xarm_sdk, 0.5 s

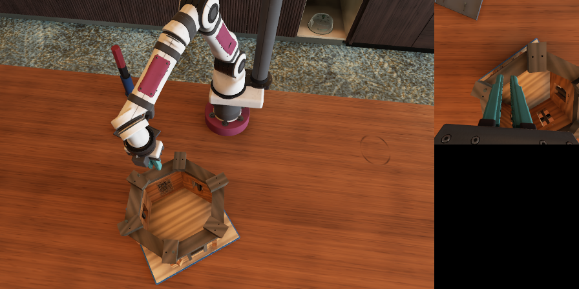R 341 -169 207, -14 0 -99, 9 100 -2, 12. Camera 707 46 936, -53 -6 -85, -12 99 0
arm.set_servo_cartesian([341.5, -169.3, 207.0, -179.0, -8.0, 174.6])
arm.set_gripper_position(127)

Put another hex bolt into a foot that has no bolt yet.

arm.set_servo_cartesian([253.8, -231.8, 158.7, -179.2, -27.2, 170.4])
